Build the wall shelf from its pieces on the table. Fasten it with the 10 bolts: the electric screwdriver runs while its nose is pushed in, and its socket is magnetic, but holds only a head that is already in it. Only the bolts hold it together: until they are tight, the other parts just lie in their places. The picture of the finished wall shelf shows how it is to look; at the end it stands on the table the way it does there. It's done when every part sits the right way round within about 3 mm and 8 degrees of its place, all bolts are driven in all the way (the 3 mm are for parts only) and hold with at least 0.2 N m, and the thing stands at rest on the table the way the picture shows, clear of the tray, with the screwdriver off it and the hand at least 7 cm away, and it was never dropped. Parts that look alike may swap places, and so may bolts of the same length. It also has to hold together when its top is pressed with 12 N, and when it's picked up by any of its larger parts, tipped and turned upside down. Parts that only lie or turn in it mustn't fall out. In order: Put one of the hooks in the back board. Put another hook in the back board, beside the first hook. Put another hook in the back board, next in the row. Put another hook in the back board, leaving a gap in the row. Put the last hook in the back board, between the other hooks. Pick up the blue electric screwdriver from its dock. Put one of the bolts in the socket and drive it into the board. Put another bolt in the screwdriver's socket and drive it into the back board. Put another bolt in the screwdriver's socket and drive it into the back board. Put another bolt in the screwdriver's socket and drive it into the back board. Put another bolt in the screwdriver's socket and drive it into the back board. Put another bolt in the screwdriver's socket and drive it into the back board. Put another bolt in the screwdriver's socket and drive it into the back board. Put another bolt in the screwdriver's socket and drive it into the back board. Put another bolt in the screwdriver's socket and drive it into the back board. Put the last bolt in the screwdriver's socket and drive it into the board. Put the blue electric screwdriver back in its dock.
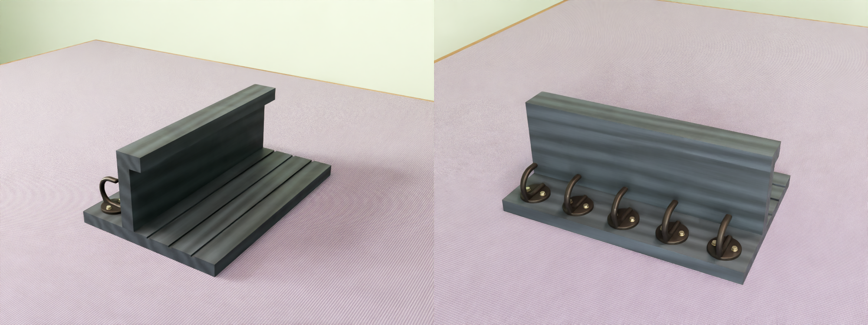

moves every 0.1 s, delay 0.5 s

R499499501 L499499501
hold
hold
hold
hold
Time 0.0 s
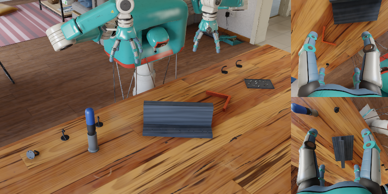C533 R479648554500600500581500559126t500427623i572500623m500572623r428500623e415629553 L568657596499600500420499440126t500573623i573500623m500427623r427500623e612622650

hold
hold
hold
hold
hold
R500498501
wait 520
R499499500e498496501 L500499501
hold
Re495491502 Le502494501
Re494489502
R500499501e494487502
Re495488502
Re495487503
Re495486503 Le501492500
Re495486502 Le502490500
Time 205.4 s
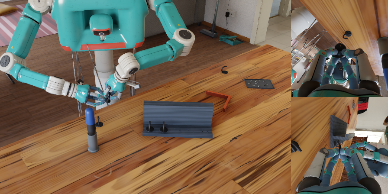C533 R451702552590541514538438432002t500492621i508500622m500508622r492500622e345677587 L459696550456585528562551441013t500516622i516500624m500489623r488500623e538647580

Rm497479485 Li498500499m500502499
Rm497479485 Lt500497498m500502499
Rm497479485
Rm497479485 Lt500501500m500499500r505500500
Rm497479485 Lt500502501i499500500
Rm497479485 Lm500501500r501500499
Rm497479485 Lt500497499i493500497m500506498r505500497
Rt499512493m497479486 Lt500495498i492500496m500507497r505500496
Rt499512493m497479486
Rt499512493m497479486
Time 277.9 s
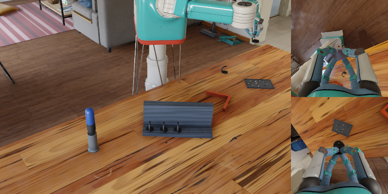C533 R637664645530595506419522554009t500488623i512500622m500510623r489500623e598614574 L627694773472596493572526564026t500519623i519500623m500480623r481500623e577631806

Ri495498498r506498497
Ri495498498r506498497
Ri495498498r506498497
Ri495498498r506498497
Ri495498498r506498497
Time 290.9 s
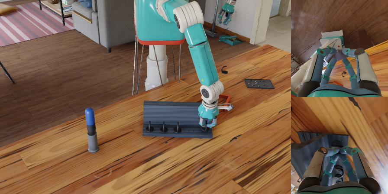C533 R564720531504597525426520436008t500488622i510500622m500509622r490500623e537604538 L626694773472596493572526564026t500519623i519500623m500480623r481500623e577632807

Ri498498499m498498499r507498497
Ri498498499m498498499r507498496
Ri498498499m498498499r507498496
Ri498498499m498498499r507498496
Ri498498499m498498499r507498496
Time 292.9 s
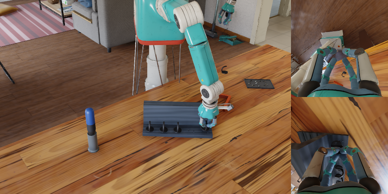C533 R564720531504597525426520436007t500488622i510500622m500509622r490500623e537604538 L626694773472596493572526564026t500519623i519500623m500480623r481500623e577632807

Ri498498499m498498499r507498497
Ri498498499m498498499r507498497
Ri498498499m498498499r507498497
Ri498498499m498498499r507498496
Ri498498499m498498499r507498496
Ri498498499m498498499r507498496
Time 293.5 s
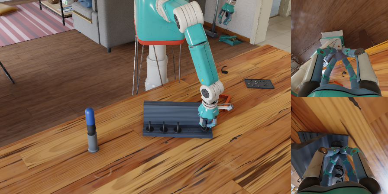C533 R564720531504597525426520436007t500488622i510500622m500509622r490500622e537604538 L626694773472596493572526564026t500519623i519500623m500480623r481500623e577632807

Ri498498499m498498499r507498496
Ri498498499m498498499r507498496
Ri498498499m498498499r507498497
Ri498498499m498498499r507498497
Ri498498499m498498499r507498497
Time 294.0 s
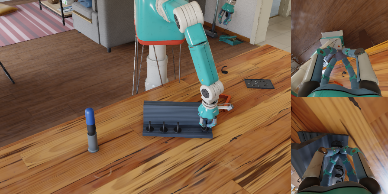C533 R564720531504597525426520436007t500488622i510500622m500509622r490500623e537604538 L626694773472596493572526564026t500519623i519500623m500480623r481500623e577632807

Ri498498499m498498499r507498496
Ri498498499m498498499r507498496
Ri498498499m498498499r507498496
Ri498498499m498498499r507498496
Ri498498499m498498499r507498496
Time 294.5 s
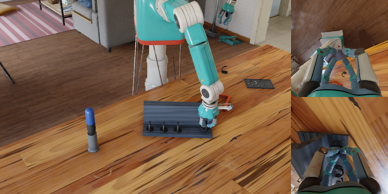C533 R564720531504597525426520436007t500488622i510500622m500509622r490500623e537604538 L626694773472596493572526564026t500519623i519500623m500480623r481500623e577632807

Ri498498499m498498499r507498497
Ri498498499m498498499r507498497
Ri498498499m498498499r507498497
Ri498498499m498498499r507498496
Ri498498499m498498499r507498496
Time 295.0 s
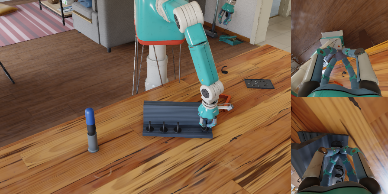C533 R564720531504597525426520436007t500488622i510500622m500509622r490500622e537604538 L626694773472596493572526564026t500519623i519500623m500480623r481500623e577632807

Ri498498499m498498499r507498496
Ri498498499m498498499r507498496
Ri498498499m498498499r507498497
Ri498498499m498498499r507498497
R499499500499501500500i498498499m498498499r507498497
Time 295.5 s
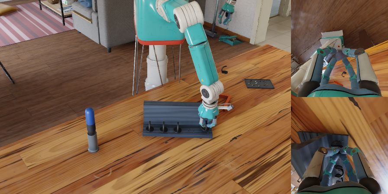C533 R564720531504597525426520436007t500488622i510500622m500509622r490500623e537604538 L626694773472596493572526564026t500519623i519500623m500480623r481500623e577632807

R499501500494502499500i498498499m498498499r507498496
R499503501491502499500i498498499m498498499r507498496
R499503501491502499500i498498499m498498499r507498496
R499502500493501498500i498498499m498498499r507498496
R500501501i498498499m498498499r507498496
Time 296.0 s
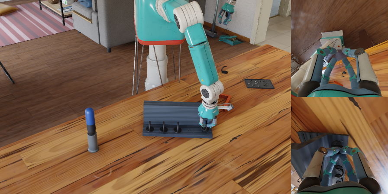C533 R564720531504597525425520436007t500488622i510500622m500509622r490500623e537604538 L626694773472596493572526564026t500519623i519500623m500480623r481500623e577632807

R499500501i498498499m498498499r507498497
R499500500i498498499m498498499r507498497
R499500500i498498499m498498499r507498497
R499500500i498498499m498498499r507498496
R499500500i498498499m498498499r507498496
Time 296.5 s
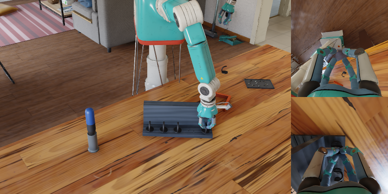C533 R564722531507599512424513436007t500488622i510500622m500509622r490500622e537603538 L627694773472596493572526564026t500519623i519500623m500480623r481500623e577632807

R499499500i498498499m498499499r507498496
Ri498498500m498499500r507498497
Ri498498500m498499500r507498497
Ri498498499m498498500r507498497
Ri498498499m498498499r507498496
Ri498498499m498498499r507498496
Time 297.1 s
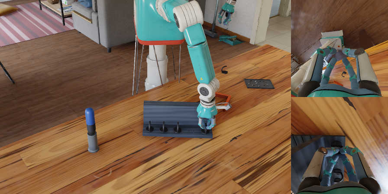C533 R564723531507599511424513436007t500488622i510500622m500509622r490500622e537603538 L626694773472596493572526564026t500519623i519500623m500480623r481500623e577632807

Ri498498499m498498499r507498496
Ri498498499m498499499r507498497
Ri498498499m498499499r507498497
Ri498498499m498499499r507498497
Ri498498499m498498499r507498496
Ri498498499m498498499r507498496
Ri498498499m498499499r507498496
Ri498498499m498499500r507498497
Ri498498499m498499500r507498497
Ri498498499m498498500r507498497
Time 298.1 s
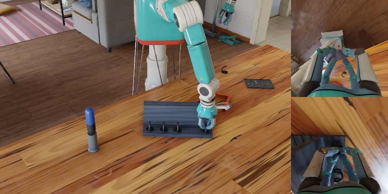C533 R564723531507599512424513436007t500488622i510500622m500509622r490500623e537603538 L626694773472596493572526564026t500519623i519500623m500480623r481500623e577632807

Ri498498499m498498499r507498496
Ri498498499m498498499r507498496
Ri498498499m498499499r507498496
Ri498498499m498499499r507498496
Ri498498499m498499500r507498497
Ri498498499m498499500r507498497
Ri498498499m498498500r507498497
Ri498498499m498498499r507498496
Ri498498499m498498499r507498496
Ri498498499m498498499r507498496
Ri498498499m498499499r507498496
Ri498498499m498499499r507498497
Ri498498499m498499499r507498497
Ri498498499m498498500r507498497
Rt500503499i498498500m498499500r506498498
Rt500501500i499499500r502499499
Rt500499500i501500500m500501500r499500500
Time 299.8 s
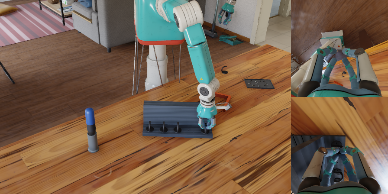C533 R564723531507599512424513436008t500488622i510500622m500509622r490500623e537603538 L626694773472596493572526564026t500519623i519500623m500480623r481500623e577632807

Rt500498500i502500500m500502500r498500500
Rt500497500i504500500m500504500r497500500
Rt500496500i505500500m500505500r496500500
Rt500494500i506500501m500508501r493500500
Rt500496500i505500501
Rt500498500i504500501m500505501
Rm500503500
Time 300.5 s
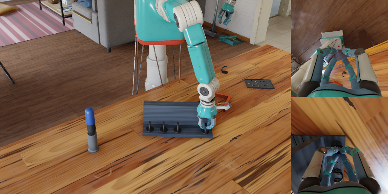C533 R564723531507599512424513436010t500486623i511500622m500510622r488500623e537603538 L626694773472596493572526564026t500519623i519500623m500480623r481500623e577632807

hold
Ri501500500
hold
hold
hold
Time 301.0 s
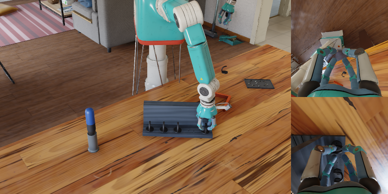C533 R564723531507599512424513436024t500480623i518500623m500518623r481500623e537603538 L626694773472596493572526564026t500519623i519500623m500480623r481500623e577632807

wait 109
R499491499
R498482497
R498475498500499500500
R500470500500496499500
R507466506499488498500
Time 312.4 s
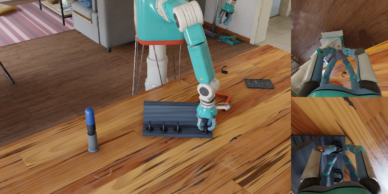C533 R564723531507599512424513436026t500480623i519500623m500520623r480500623e537603538 L626694773472596493572526564026t500519623i519500623m500480623r481500623e577632807

R514463513498479497500
R519461518498472496500
R522460521498468495500
R522459522498466494500
R520458522497466494500
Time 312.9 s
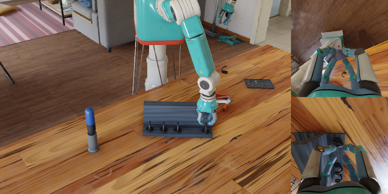C533 R564714530508599512426513434026t500480623i519500623m500520623r480500623e533595540 L626694773472596493572526564026t500519623i519500623m500480623r481500623e577632806

R520458522497466494500
R521458522497466495500
R521457523497466495500
R521456524496466495500
R520460526496467494500
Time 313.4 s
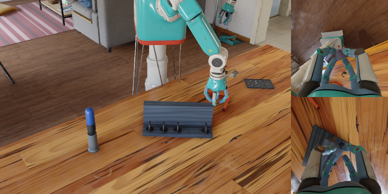C533 R574693540510599512471514405026t500480623i519500623m500520623r480500623e526583546 L627694773472596493572526564026t500519623i519500623m500480623r481500623e577632806

R520465527496467494500
R520471531496466495500
R521478535496466495500
R519484539496467495500
R515488542495467495500
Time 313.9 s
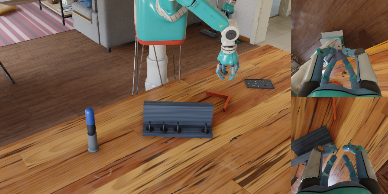C533 R586670553512599511536506407026t500480623i519500623m500520623r480500623e519577550 L626694773472596493572526564026t500519623i519500623m500480623r481500623e577632806

R514493546495467495500
R515496549495466494500
R516498549495466494500
R515497548494467495500
R514497548494467495500e557535501
